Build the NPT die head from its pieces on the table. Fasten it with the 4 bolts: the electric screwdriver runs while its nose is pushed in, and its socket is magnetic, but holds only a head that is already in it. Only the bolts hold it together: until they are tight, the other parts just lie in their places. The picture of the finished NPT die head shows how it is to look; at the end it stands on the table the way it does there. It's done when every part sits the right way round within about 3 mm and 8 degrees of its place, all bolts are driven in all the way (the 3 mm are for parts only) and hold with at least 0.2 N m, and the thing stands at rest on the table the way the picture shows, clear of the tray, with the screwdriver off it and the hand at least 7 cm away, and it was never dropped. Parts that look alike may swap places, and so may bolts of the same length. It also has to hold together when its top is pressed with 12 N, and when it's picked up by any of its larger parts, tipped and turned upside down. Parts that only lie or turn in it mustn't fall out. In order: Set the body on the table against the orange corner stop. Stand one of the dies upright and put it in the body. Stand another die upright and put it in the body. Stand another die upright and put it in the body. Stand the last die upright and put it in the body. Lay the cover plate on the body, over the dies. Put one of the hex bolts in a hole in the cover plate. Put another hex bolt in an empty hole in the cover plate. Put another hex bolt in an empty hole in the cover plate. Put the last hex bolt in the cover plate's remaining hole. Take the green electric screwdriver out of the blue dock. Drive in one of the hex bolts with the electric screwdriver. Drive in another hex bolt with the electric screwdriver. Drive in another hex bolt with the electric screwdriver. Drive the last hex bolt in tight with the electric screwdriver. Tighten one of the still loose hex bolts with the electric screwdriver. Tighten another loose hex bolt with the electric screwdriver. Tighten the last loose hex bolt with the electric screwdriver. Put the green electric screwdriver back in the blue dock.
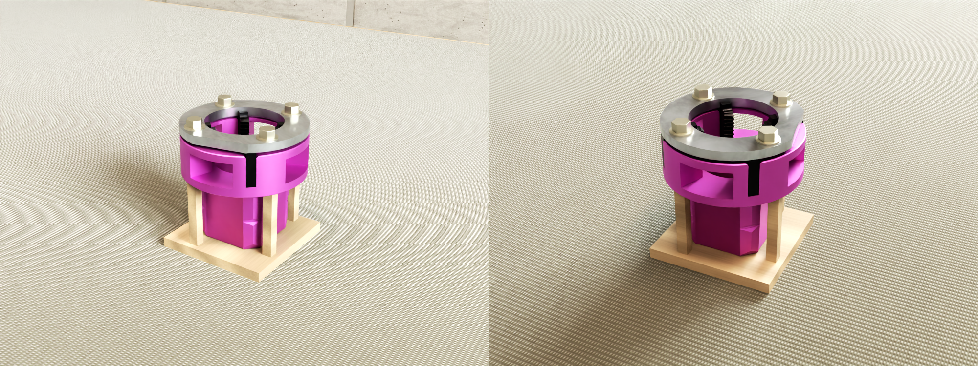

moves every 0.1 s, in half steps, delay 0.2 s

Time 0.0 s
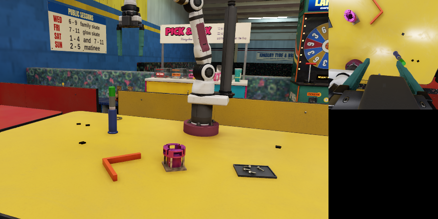C511 R466495499500600499405500531080

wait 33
R499504498
R496516484499496502500
R495532467498494506500
R492550448495492509500
R490562431493490510500
R496568420490490512500
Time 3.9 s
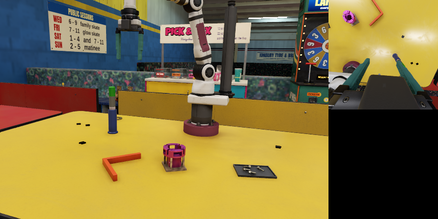C511 R465500494497600499404497528080

R501570415486492513500
R510568412484494512500
R519566410482496512500
R525564411479498509500
R531564411477500508500
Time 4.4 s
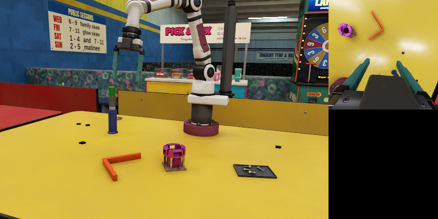C511 R466519471487599489403490521080

R540562416477500508500
R548560418476502506500
R556558420472504504500
R560558426472506504500
R567554434472508503500
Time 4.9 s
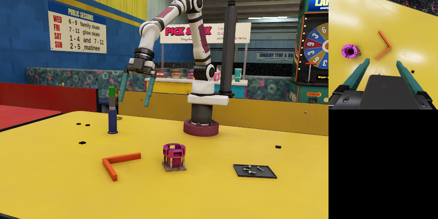C511 R478538446480592468404488525080

R568548442471508500500
R562540457475510501500
R557534468477510502500
R564530472475508499500
R569528478475508499500
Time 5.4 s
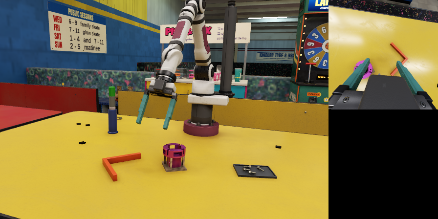C511 R493550433474583451407492535080

R562528486477508502500
R549530497481506503500
R531530502487504501500
R516530502494500500500
R506522502
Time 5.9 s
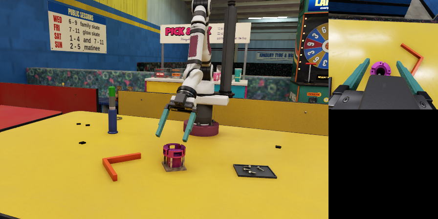C511 R507558430469571437410498543080

R502508501
hold
hold
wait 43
R500504500
R498516499500502500500
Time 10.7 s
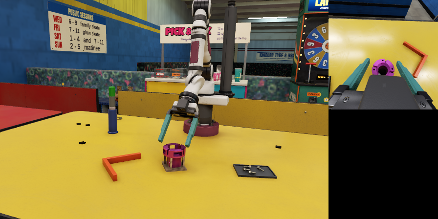C511 R509562430469570436410499543080

R496528499
R496532499
R498534501
R499534502
R500530500
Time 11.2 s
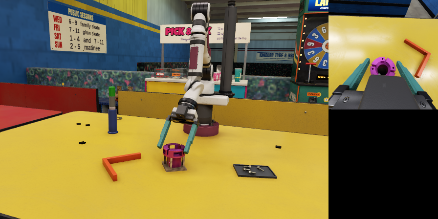C511 R508568430468570436410499544080

R500520500
R500512500
hold
hold
R500500500500500500460
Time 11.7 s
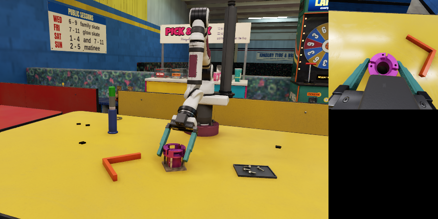C511 R508574430468570436410499544080

R500500500500500500460
R500500500500500500460
hold
hold
hold
R500500500500500500490
R500500500500500500490
R500500500500500500490
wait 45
R500496500
R496480499
R488462497500498500500
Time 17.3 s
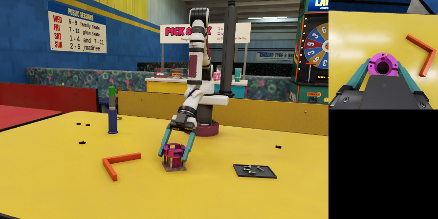C511 R508574430468570436410499544072

R466452495498494499500
R446452491498488499500
R438460493500488500500
R435470494499490502500
R438478493499490504500
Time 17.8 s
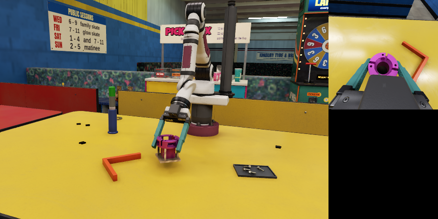C511 R501565429472570434408500539072

R440486493499490502500
R440492493499490502500
R440500493499488502500
R439514495500488500500
R443524496500490500500
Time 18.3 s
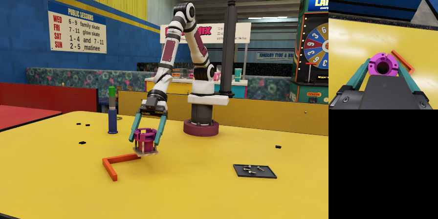C511 R484560427479570432404499529072

R455526498499492502500
R471524500499494502500
R485514502
R496502501
hold
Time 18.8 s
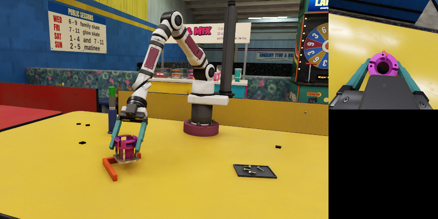C511 R471567426485570430402499519072

hold
hold
R502498501501498498500
hold
R500498500500500500500
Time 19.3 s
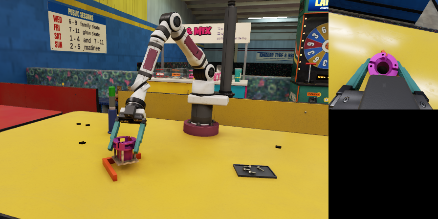C511 R470567426485570430402499519072

hold
hold
hold
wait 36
R496504501
R491516504
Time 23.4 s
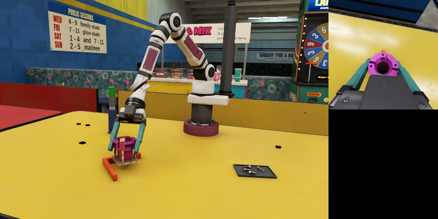C511 R470567426486570430402499519072

R488522505500502500500
R486524504
R486518504
R488508505
R491502504
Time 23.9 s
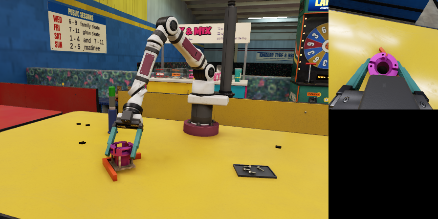C511 R467573426486570430402499519072

R495502503
R497502503
R498500501500500500514
R498502501
hold
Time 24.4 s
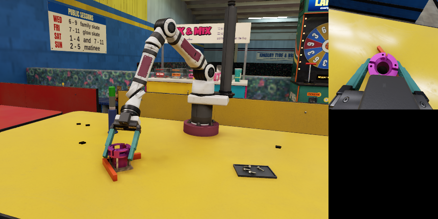C511 R466574427486570430402500520072

hold
hold
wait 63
R500488500
R500470500
R494454500499502502500
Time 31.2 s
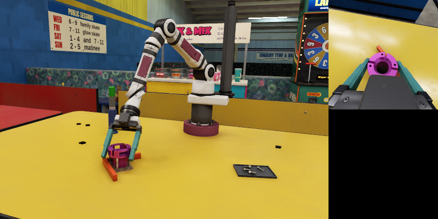C511 R465574427485570430402499520080

R484440500500504506500
R468434501501506511500
R450432507500510516500
R436436513500516521500
R429442517502520523500
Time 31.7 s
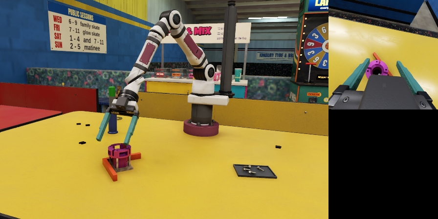C511 R460559428478569431403493524080

R429450522504520524500
R432458527506520523500
R433462537510520517495
R433464552516522511500
R434468565521524506486
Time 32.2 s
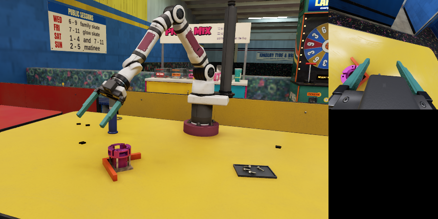C511 R442545434453564439412473539080

R437472576525526499500
R447478577525524492493
R466486563520516487500
R486496544513508483495
R499502525507502481500
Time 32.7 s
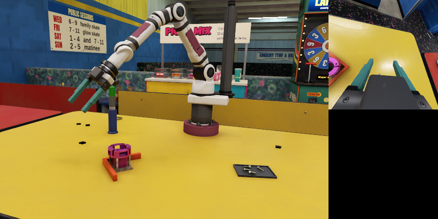C511 R426538453444576465421465550059

R504512516506498479492
R499522518506498473500
R492540529507502469492
R481560545509506469500
R475572558513510470495
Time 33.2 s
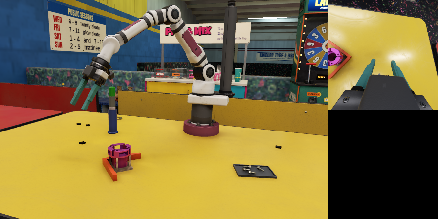C511 R425541459461587470415479548040

R477576566516512473500
R480574569517514476500
R485572568515514477500
R489568561514514481500
R494562550511512484500
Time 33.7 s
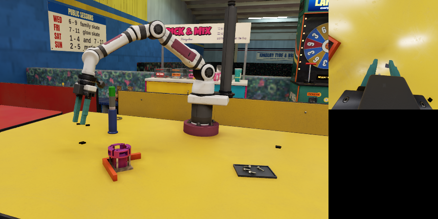C511 R420561476484598485417495556033

R497552534507508490500
R499542518
R500528506502500499500
R500512500
hold
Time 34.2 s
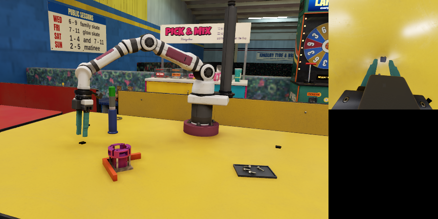C511 R419576485494600492421500561033

hold
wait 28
R500504500
R498516501
R498524501
R500526500
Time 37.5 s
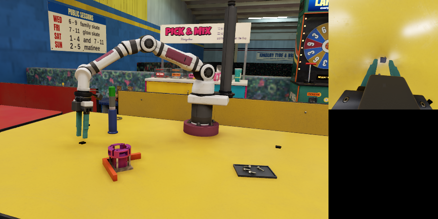C511 R419577485494600493421500561033

R500524500
R500516500
R500506500
R500502500
hold
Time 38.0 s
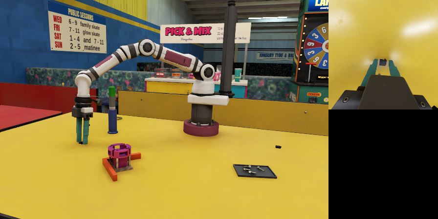C511 R418583486494600493421500561033

R500502500500500500496
hold
R500502500500500500496
R500502500499502502496
R500502500499502502496
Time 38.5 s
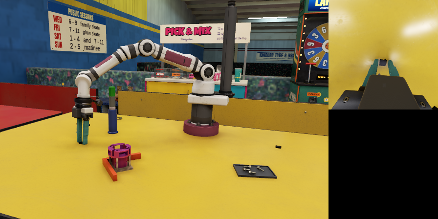C511 R418583486494600493421500561028

R500502500500500500496
hold
R498502499500500500496
hold
R498502499500500500496
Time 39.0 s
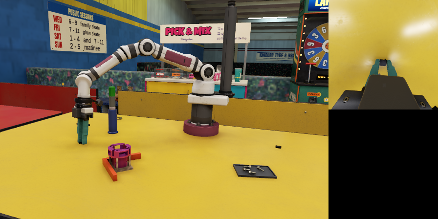C511 R419583485494600492421500562021

R500502500500500500505
hold
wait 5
R502490501500498500500
R506472500
R528466497500492500500
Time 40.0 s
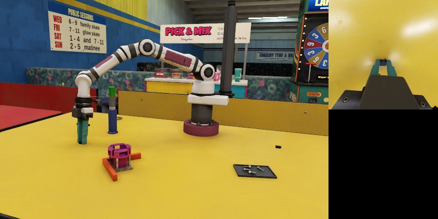C511 R418583485494600492421500562020

R555472495500486500496
R575480492501480498500
R477508502501506498500
R442516507500516500505
R478508504499506502505
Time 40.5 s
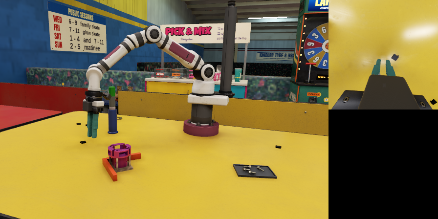C511 R428576484494599492416499554012

R498500499499500502505
R500500500500500500505
R499500502500500500505
R500500500500500500531
hold
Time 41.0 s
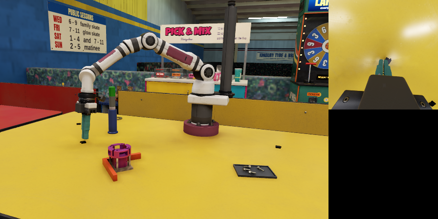C511 R422578485493599492419499559000

hold
hold
hold
hold
R500496500
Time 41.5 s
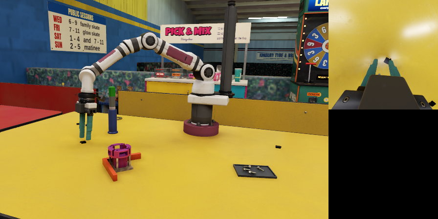C511 R422578485494599492419500559033

R500480500
R500464500
R500460500
R500468500
R500482500
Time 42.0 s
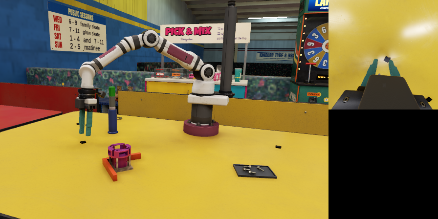C511 R422573485493599492419499559033

hold
hold
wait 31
R499496502
R498486501500504500500
R497478503500510500500
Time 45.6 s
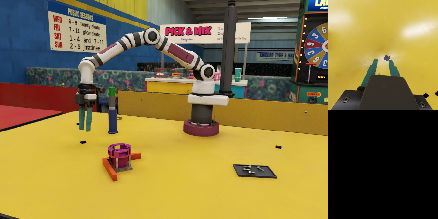C511 R422570485494599492419500559033

R495488505500520500500
R492502506501528498500
R490512506501534498500
R492518506500536500500
R492526506500532500500
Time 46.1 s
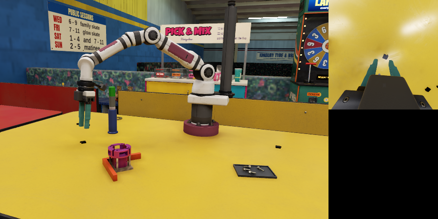C511 R420567486493600493428500570033

R492532506500526500500
R495534503500516500500
R499532502500508500500
R500518500
hold
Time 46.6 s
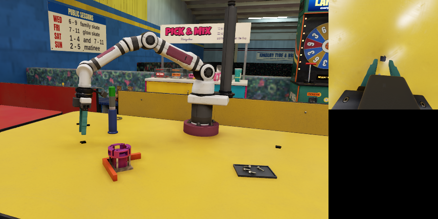C511 R418574488492600495449500586033

hold
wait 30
R500502500
R498510499
R498520499
R500526500
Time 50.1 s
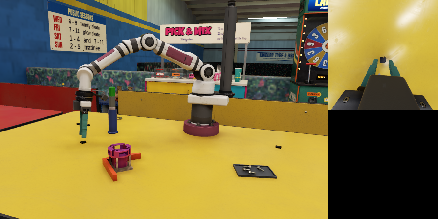C511 R418577488492600495450500587033

R500526500
R501520498
R501512498
hold
hold
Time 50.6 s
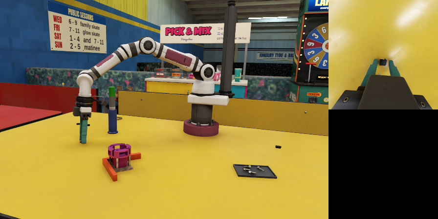C511 R418583488492600495450500587033

R500502500500502500496
hold
hold
R500502500500500500496
hold
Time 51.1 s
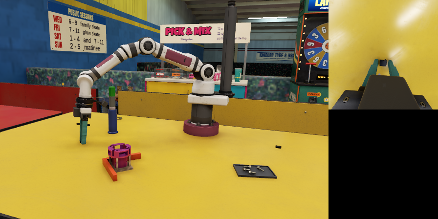C511 R418583487492600495451500587029

R500502500500500500496
hold
R500502500500500500496
hold
hold
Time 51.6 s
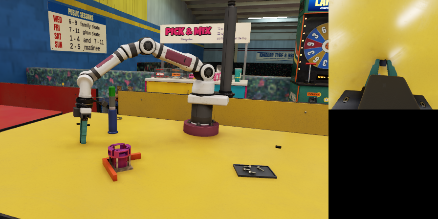C511 R418583487492600495451500587021

hold
R500502500500500500496
hold
R499502502500500500505
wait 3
R502496501
R504480499500502500500
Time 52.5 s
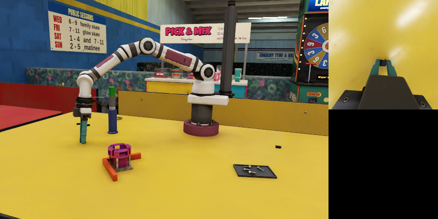C511 R418583487492600495451500587020

R516468496500508500500
R537468494500520500500
R554476492500528500500
R562486493501532498500
R567492492501534498500
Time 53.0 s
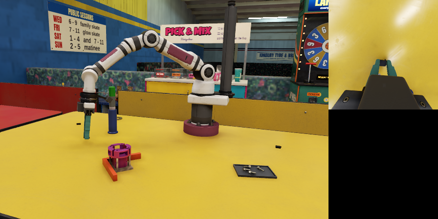C511 R425577486490599496463500593020

R571496491501536498500
R571498491499536498496
R572500489499534498500
R489500501500494500500
R457500506502480501497
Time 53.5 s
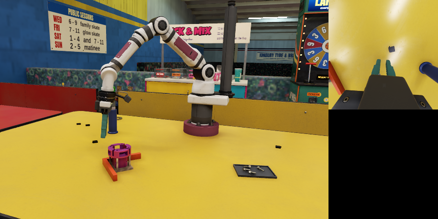C511 R442576484489599498492501600015

hold
R500500500500500500497
hold
hold
R500500500500500500533
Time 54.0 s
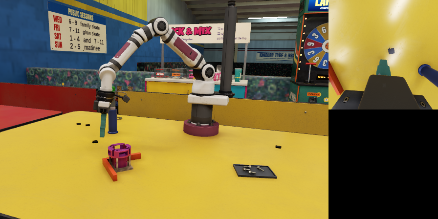C511 R439576485489599498487500599000

hold
hold
hold
hold
hold
hold
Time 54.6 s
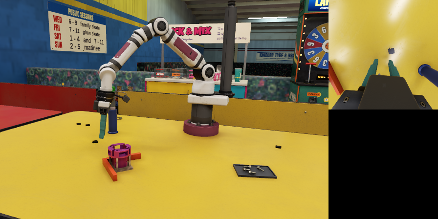C511 R439576485489599498487500599033

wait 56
R498488501501498498500
R495476505501496496500
R485476508504490493500
R478484512505482489500
R473494515504478485500
R472500517505478483500
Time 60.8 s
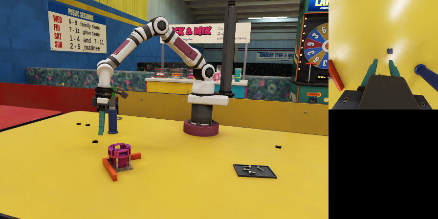C511 R437572486492600499483499598033

R477512516502478484500
R482522514501482488500
R489526509500490494500
R497526503501496498500
R499516502
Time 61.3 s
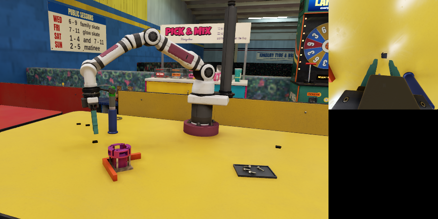C511 R431573490507600503463500593033

R500506500
hold
hold
hold
hold
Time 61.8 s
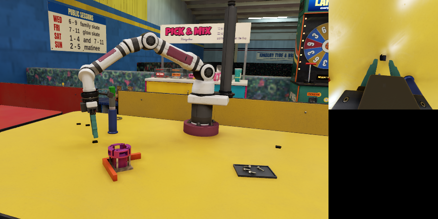C511 R431577490508600503462500592033

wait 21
R500502500
R500512500
R500522500498498499500
R500528500
R502524501500498500500
R500516500
R500510500
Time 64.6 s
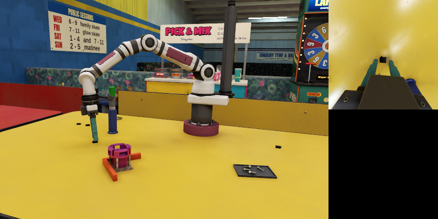C511 R431582490508600502461501592033

hold
hold
R500502500500500500496
hold
hold
R501502498500500500496
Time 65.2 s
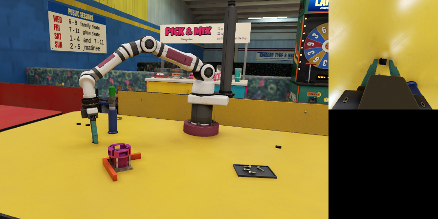C511 R431583490508600503460501592033

hold
R501502498498498499496
hold
R500502500500500500496
hold
